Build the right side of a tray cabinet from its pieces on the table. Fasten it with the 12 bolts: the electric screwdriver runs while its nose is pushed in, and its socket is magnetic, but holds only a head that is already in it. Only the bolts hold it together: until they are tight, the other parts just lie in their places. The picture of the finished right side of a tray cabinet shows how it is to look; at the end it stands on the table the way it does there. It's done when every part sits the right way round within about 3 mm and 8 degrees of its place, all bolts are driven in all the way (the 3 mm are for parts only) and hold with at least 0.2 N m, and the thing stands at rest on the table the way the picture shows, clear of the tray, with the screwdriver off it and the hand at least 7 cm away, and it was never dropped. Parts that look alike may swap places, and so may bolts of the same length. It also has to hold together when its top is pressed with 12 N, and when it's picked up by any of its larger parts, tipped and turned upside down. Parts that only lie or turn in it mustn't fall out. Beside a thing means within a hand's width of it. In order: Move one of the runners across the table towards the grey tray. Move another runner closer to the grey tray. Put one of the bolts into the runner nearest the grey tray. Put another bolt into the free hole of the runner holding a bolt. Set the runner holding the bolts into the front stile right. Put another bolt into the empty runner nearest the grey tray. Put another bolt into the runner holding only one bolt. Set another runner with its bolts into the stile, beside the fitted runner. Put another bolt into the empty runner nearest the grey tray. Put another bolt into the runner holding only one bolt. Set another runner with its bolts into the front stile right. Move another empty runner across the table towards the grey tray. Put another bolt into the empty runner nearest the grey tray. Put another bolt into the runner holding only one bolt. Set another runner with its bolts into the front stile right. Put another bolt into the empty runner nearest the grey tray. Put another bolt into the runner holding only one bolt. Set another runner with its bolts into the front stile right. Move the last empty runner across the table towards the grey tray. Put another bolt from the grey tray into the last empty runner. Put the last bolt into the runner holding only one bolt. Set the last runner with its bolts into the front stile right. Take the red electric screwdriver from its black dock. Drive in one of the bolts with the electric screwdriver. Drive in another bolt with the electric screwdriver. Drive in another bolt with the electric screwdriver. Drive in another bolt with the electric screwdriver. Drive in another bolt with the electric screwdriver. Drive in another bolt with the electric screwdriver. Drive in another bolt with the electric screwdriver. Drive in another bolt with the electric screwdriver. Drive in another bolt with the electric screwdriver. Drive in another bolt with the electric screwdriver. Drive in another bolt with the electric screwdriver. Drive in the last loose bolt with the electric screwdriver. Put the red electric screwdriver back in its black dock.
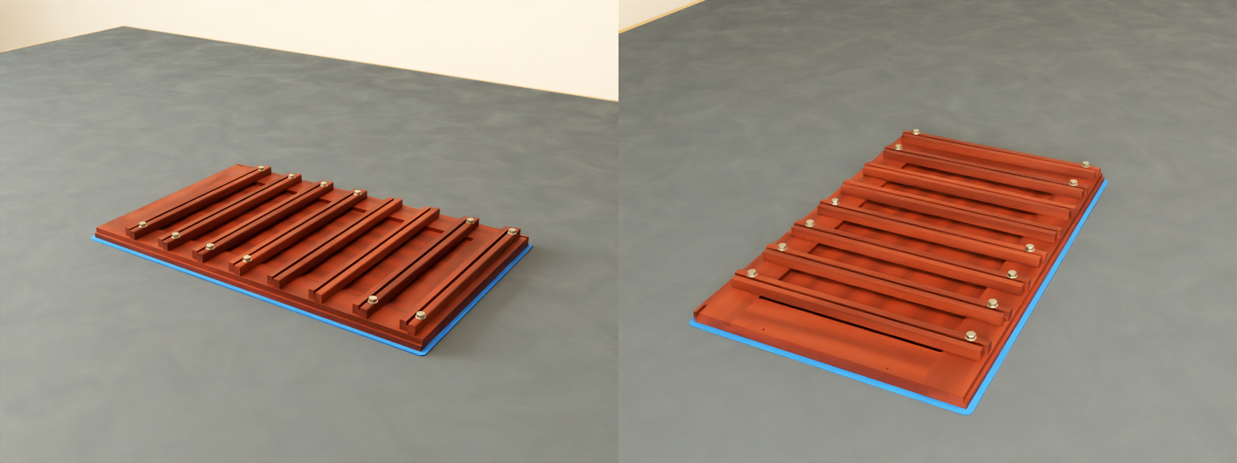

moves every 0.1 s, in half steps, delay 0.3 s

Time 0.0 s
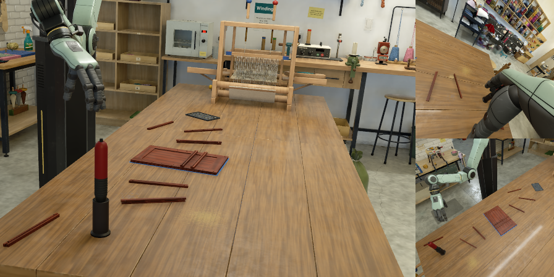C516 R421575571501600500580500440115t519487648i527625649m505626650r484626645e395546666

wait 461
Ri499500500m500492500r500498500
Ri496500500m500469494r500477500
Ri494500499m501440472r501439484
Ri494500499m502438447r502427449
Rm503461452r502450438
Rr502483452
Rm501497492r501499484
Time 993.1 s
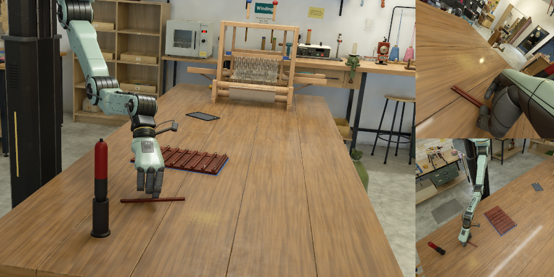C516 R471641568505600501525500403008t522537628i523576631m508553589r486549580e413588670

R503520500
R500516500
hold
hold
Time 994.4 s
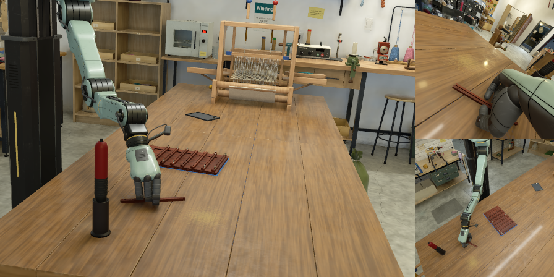C516 R472646568514599504525500403008t523537629i524576631m508553589r486549580e410590669

Rt500503499i500497499m500500496r500500497
Rt500502500m500500496r500500497
Rt500503500i500497500m500500496r500501497
Ri500496499m500500496r500501497
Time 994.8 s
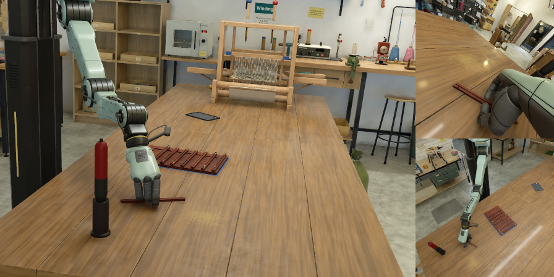C516 R472646568514599504525500403000t523543626i525571628m508553585r486549575e410590669

Rt501504499r500501497
Rt501505499i501495499m500500497r500501497
R500498500m500501497r500501497
hold
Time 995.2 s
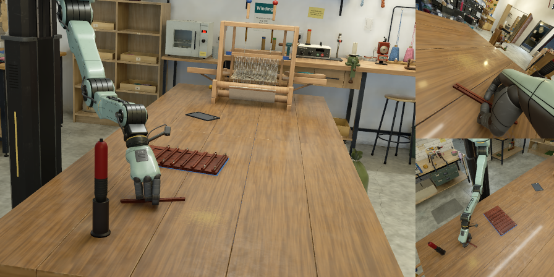C516 R472646568514599504525500403000t523543627i524570629m508553579r486550571e410590669

Rt500506498i501494498r500501498
R501498501r500501499
Ri501494497
R500498500
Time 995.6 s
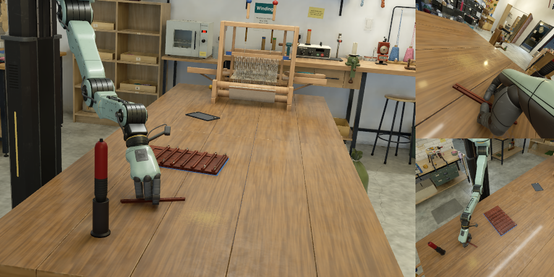C516 R472646567514599504525500403000t523543628i525570630m508554576r486551568e410590669

hold
hold
hold
hold
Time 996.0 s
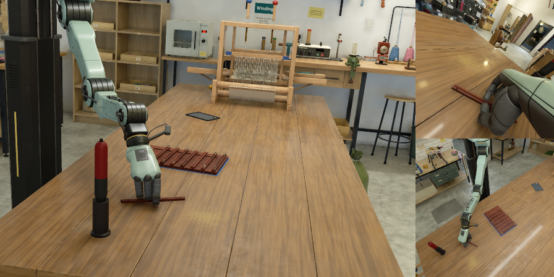C516 R472646568514599504525500403000t522543628i525570630m508554576r486551567e410590669

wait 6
R499494501
R500480503t501506497
R505468509500498500500
R514460526503490503500
R522460546506482506500
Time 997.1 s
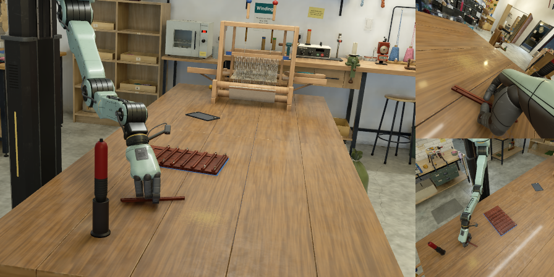C516 R472644568514599504525500403000t522543628i525570630m508554576r486551567e410590670

R531464567505472509500
R539474582505466509500
R542486587507466510500
R540492589508466509500
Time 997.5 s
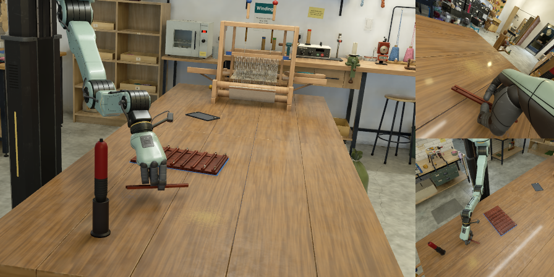C516 R476635577510599507538503407000t522543628i525570630m508554576r486551567e411593673

R537498589508464509500
R536500590508464509500
R536500590507464507500
R536502590505464509500
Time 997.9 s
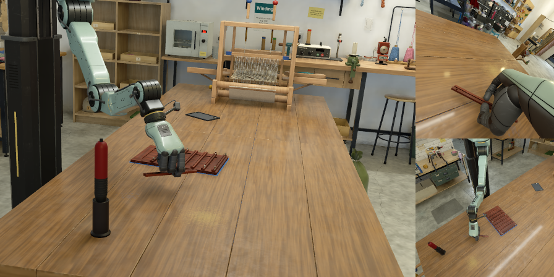C516 R484633597500599512560510420000t522543628i525570630m508554576r486551567e414597679

R536502587505464509500
R533502587507464507500
R532500588506464506500
R530498590506464506500
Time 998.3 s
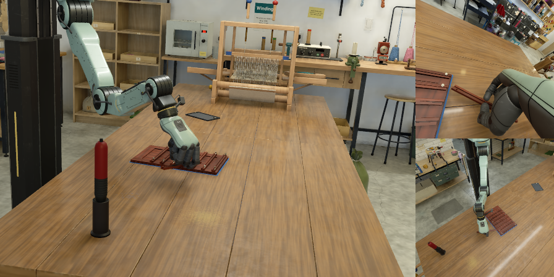C516 R491634617490599514578516439000t522543628i525570630m508554576r486551567e417600686

R532500591506464506500
R530500590506464506500
R528500590507464504500
R526498588506464503500t502506497
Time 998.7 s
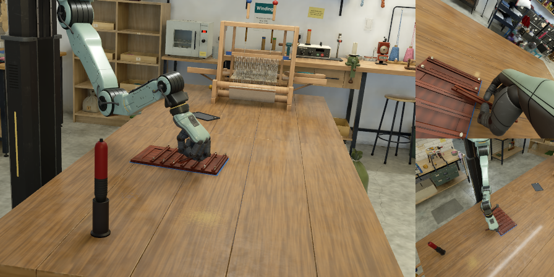C516 R497633636482598513590521463000t522543628i525570630m508554576r486551567e421603692

R526498591504464504500
R525498590504464504500
R523498588506464503500
R523498585506464503500
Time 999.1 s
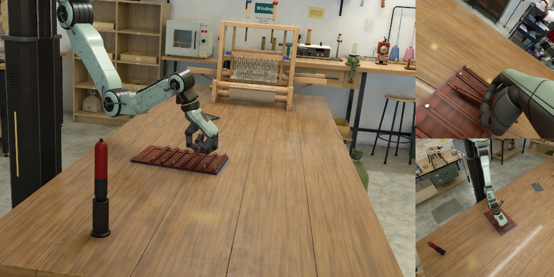C516 R502633653477597511596525486000t523543628i525570630m508554576r486551567e423604697

R525496584506464503500
R533496581506466503500
R549496580504468502500
R562496579506470500500
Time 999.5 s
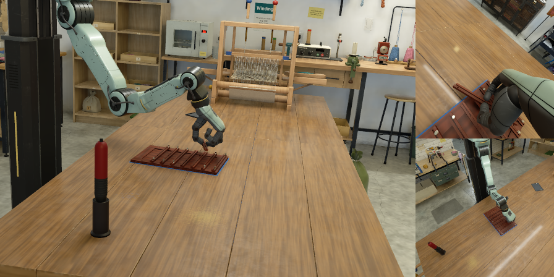C516 R507633675471596505595527517000t523543628i525570630m508554576r486551567e429604704

R565496577506470500500
R556498576504470499500
R538498580504468499500
R522498584504466499500
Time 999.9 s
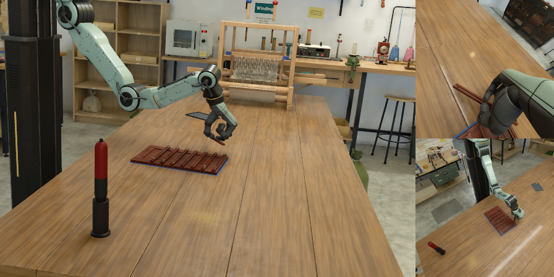C516 R519632693469595501587528540000t523543628i525570630m508554576r486551567e438598709

R514496584506464497500i501494497
R509496585507464499500t500506497
R506496585506466500500
R509498585504466499500
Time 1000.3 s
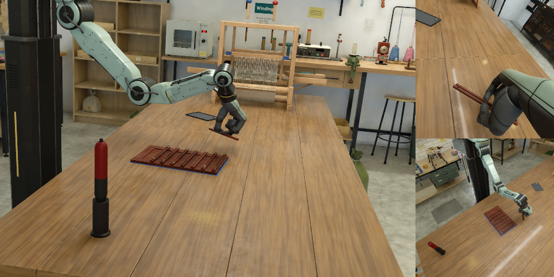C516 R525632709470595496576526559000t523543628i525570630m508554576r486551567e443595714

R516498587507466499500
R525498587509466497500
R532496586509466497500
R530496587507466499500
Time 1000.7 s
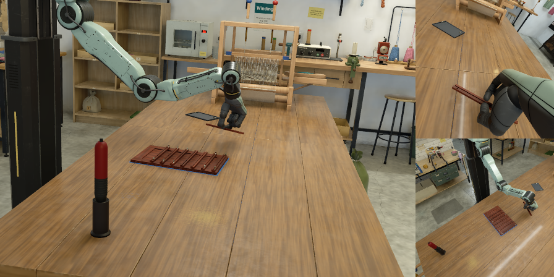C516 R527631727472596492557523579000t523543628i525570630m508554576r486551567e447593722

R518498585509466497500
R501498582509466497500
R488498580507466496500
R481500579510466496500
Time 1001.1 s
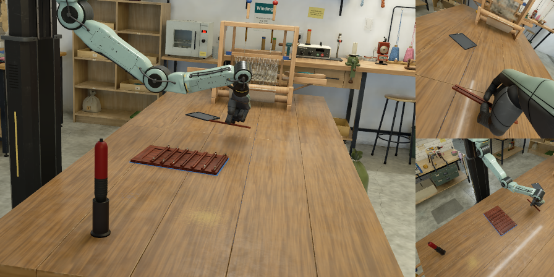C516 R533631747475596490534518592000t523543628i525570630m508554576r486551567e456584730

R478504579511466497500
R477506577511466497500
R474510577510466496500
R471516577509466497500
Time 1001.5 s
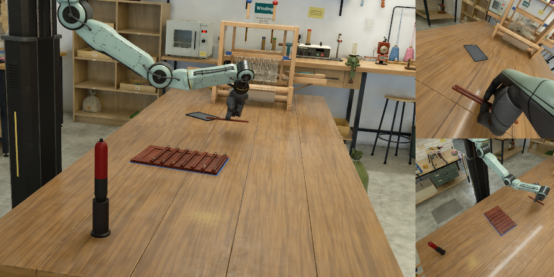C516 R529631767480598491506511599000t523543628i525570630m508554576r486551567e458581741

R468526577510466499500
R473536570510470499500
R479542553510476499500
R485540536507482499500
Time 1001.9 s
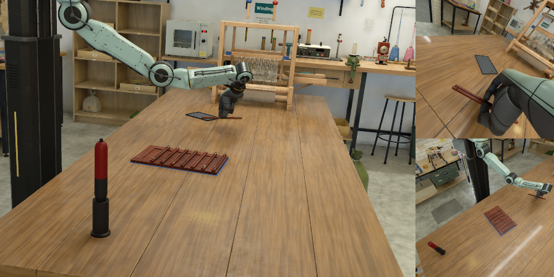C516 R524634782484598493483505598000t523543628i525570630m508554576r486551567e458581747

R491538517
R497530503
R499514499
hold
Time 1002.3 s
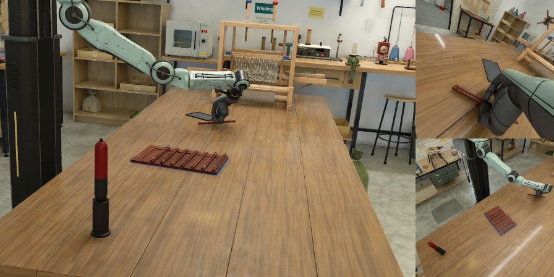C516 R520644793486599495466500594000t523543628i525570630m508554576r486551567e458579754

R500500500
hold
hold
hold
Rt501505498i501495498
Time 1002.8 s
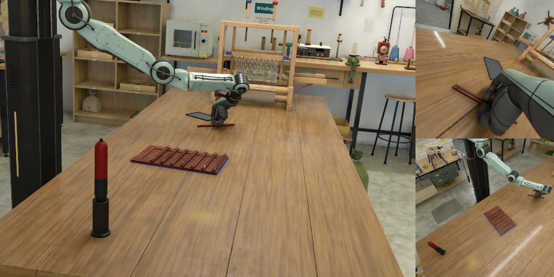C516 R519645793486599496467499594000t523543628i525570630m508554576r486551567e458580754

Rt500502499i500498499
Rt500499500i500501500
hold
Rt500498500i500501500
Ri500501500
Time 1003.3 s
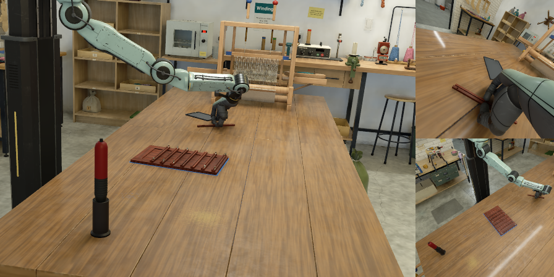C516 R519645793486599496467499594000t523543628i525570630m508554576r486551567e458580754

Rt500497500i500503500
Rt500496500i499504500m500499503r500499503
Rm500500507r500498507
Ri499502500m500500507r500497508
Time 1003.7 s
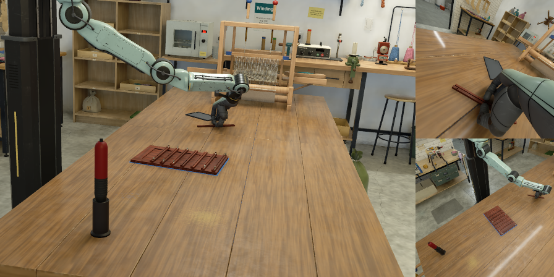C516 R519645793486599496467499594002t523541628i525571630m508554576r486551567e458580754

Rm500500507r500498508
Rm500500506r500499505
Rm500499506r500500504
hold
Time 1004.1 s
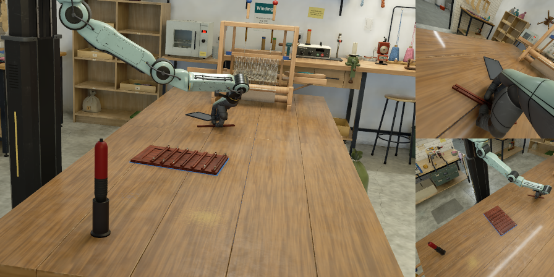C516 R519646793486599496467499594007t523538628i524575630m508553583r486549575e458580754

hold
hold
hold
hold
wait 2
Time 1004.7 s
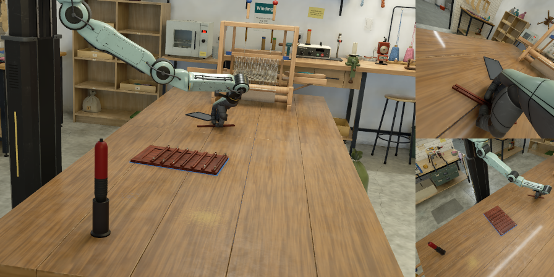C516 R519645793486599496467499594007t523537628i524575630m508552589r486548580e458580754

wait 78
R500494500e500492500
R500480500e500478500
R500464500e500464500
R500452500e500452500
R499444499e500442500
R499440499e499438499
R500442500e499434499
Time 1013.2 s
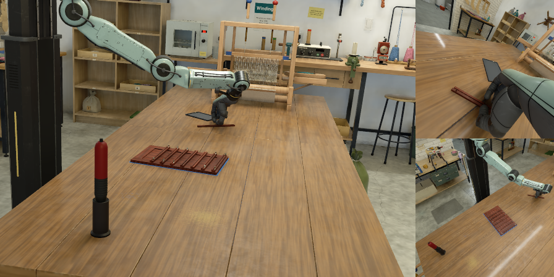C516 R520641793486599496467499594007t523537628i524575630m508552589r486548580e458575754

R499448501e497436500
R497458500e496444498
R497472500e496458498
R499488499e496474498
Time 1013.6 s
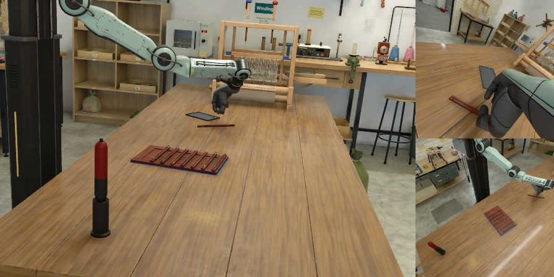C516 R520628793485599496466499594007t523537628i524575630m508552589r486548580e459564754

hold
hold
hold
hold
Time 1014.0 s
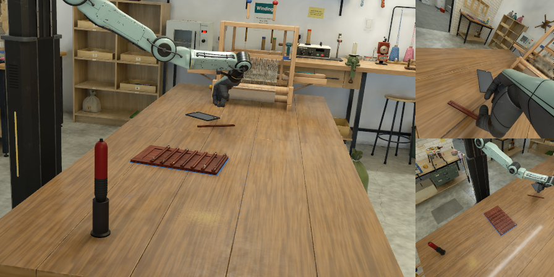C516 R519622793486599496467499594007t523537628i524575630m508552589r486548580e458556754

hold
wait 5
R500502506500502500500i500499500
R501508518499508499500t500502499i501497499m500500497r500500498
R503516538497514494500m500499496r500500496
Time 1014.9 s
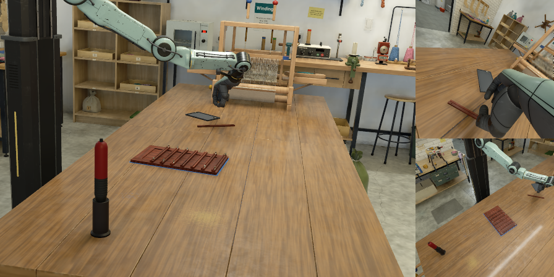C516 R520622793486599496467499594007t523537628i524575630m508552589r486548580e458556754

R504526560495522491500t500502499i500498499
R505532575495530491500t500502500m500500496r500500496
R507536582496534490500r500500497
R505536586500536489500i500499500m500500497r500501497
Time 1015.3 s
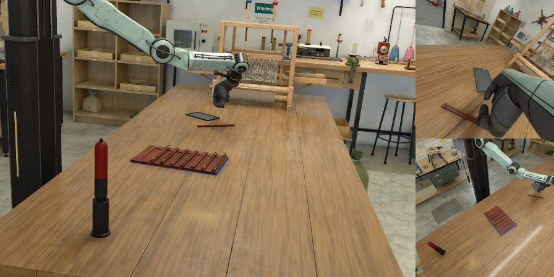C516 R520626801489599495477503597004t523539627i524573629m508551586r486548576e455560758

R502534586505536487500t500501500m500501497r500501498
R501534576505532487500t500501500i500499500r500501498
R503534564504526490500t500502500i500499500
R505534543504518493500i500499500r500501499
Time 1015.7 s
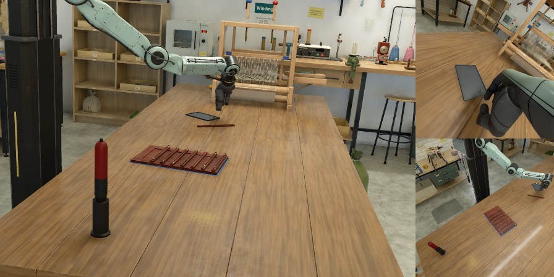C516 R521633817493600495500505600002t523540628i524572629m508552583r486549573e449566763

R504532518i500498500
R501524504t500501500
Rt500501500
R500500500t500502500i500499500m500500499
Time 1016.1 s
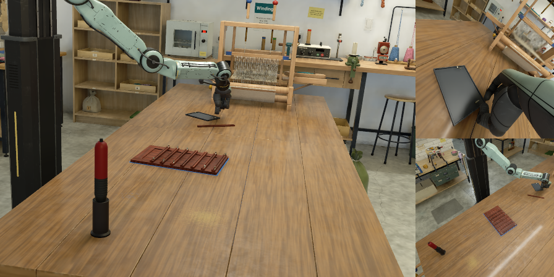C516 R522640829498600498517502598001t523542628i524571629m508553581r486550571e443571768

Ri500499500
hold
Rt500501500i500498500
hold
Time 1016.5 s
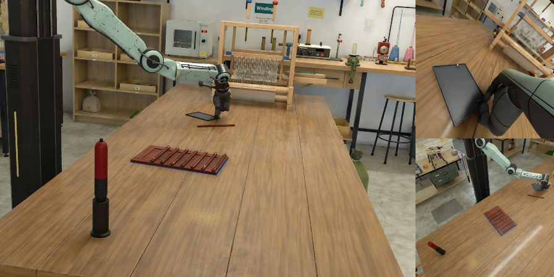C516 R522642829498600499517502598000t523543628i524569629m508553580r486550571e443571768

Rt500501500
Rt500502500i500499500
Ri500499500
Rt500502499
Ri500498500
hold
Rt500501500
R500502500
R499506501t500501500i500499500
R499510501t500501500
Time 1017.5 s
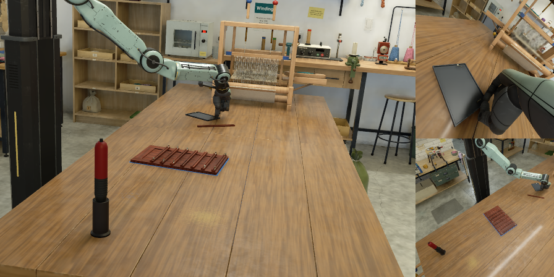C516 R522642829499600499517501598000t523547627i525566630m508553580r486550571e443571768

R499508499499500499500
R499504499t500501500
Ri500499500
R500500500
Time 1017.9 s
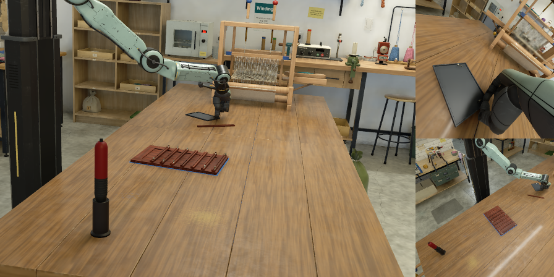C516 R522644829499600499517501598000t523547627i525565630m508553580r486550571e443571768

hold
Rt499502500i500498499
hold
R494500503t500502500
R489500503
R486500502
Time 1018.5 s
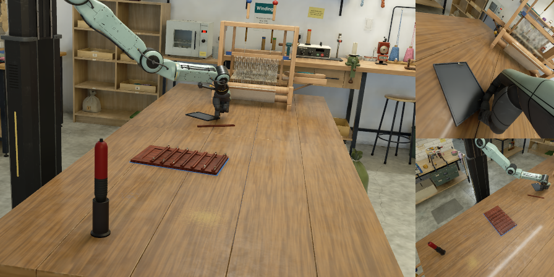C516 R522644829499600498517502598000t522548628i525565630m508553580r486550571e443571768

R487500504
R487500504
R487500504
R489500503
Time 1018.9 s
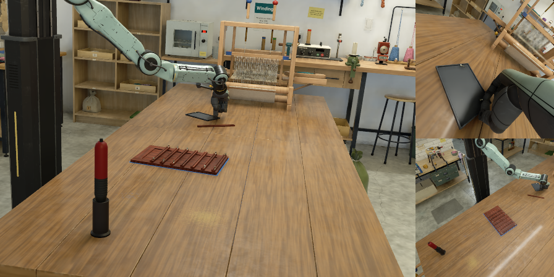C516 R520644830499600498517502598000t522549628i525565630m508553580r486550571e441573768

R489500503
R487500504
R487500504
R487500504
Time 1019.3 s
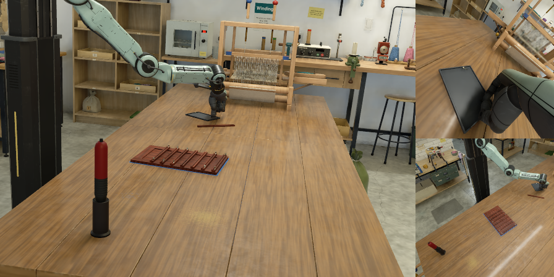C516 R517644831499600498517502598000t522549628i525564630m508553580r486550571e437577768

R487500504
R491494503
R499486501
R508484500t500499500i500501500m500500503r500499502
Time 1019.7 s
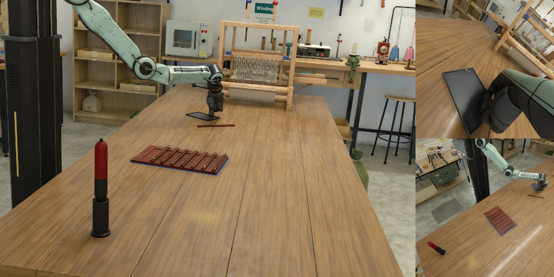C516 R514644831499600498517502598000t522549628i525564630m508553580r486550571e435579768

R516486499t500496500i500504500m500500506r500499506
Rt500494501i499505501m500500505r500498508
hold
Rm499500505
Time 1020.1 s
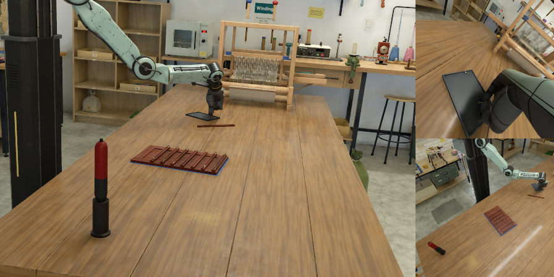C516 R515641832499600498517502598000t522548628i525565630m508553581r486550572e435579768

R500498500i500501500m499499504
Rm500500503
Rm500500501
hold
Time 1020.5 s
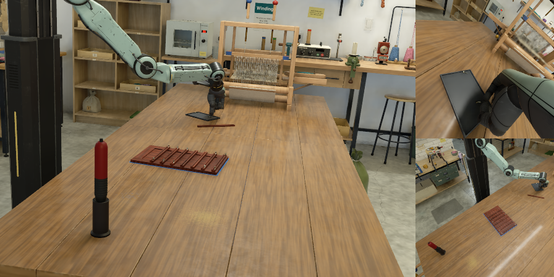C516 R515641832499600498517502598000t522543629i524570631m508552587r486548579e436578768

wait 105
R497496503499504501500
R493488507497508503500t500501500i500499500
R484484515491520505500
R474482525484534510500
R465486533481544509500t500501499i500499499
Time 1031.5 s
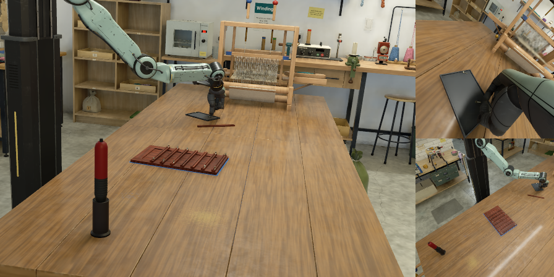C516 R515640832499600498518502598000t522542629i524570631m508552589r486548579e436578768

R465490536484550507500t500503499i500497499m500500498r500500498
R464496534489552503500m500500496r500500496
R465498533492552497500t500502499
R465500533496554493500t500502499i500498499m500500496r500500496
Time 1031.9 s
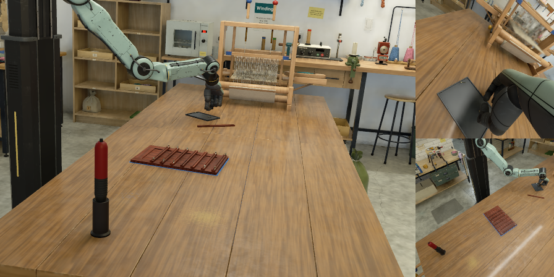C516 R510637836491599489540513591000t522543629i524569631m508552589r486548579e431580772

R464502532500554489500m500500496r500501497
R465504530505552487500r500501497
R467504529509550486500t500501500i500499500m500501497r500501498
R471508525510542485500r500501498
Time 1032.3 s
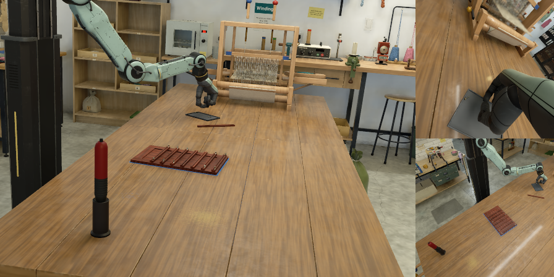C516 R501637844488599489577517562000t522547627i525566629m508552584r486548575e418587777

R477516519510534488500
R486524511506522492500t500501500i500499500
R494528506
R499522501t500501500
